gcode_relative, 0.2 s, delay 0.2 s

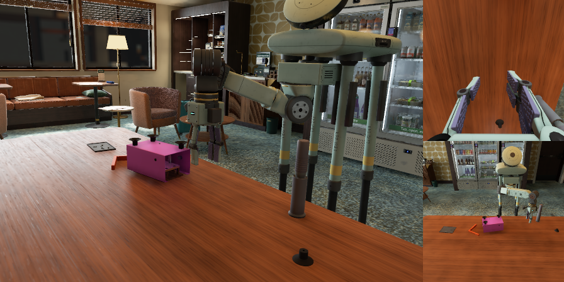R 778 141 164, 0 0 -100, -100 0 0, 54. Base. Camera 1305 825 419, -61 -76 -24, -78 62 2

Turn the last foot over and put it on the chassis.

M100 (base) 0.0 28.2 0.0
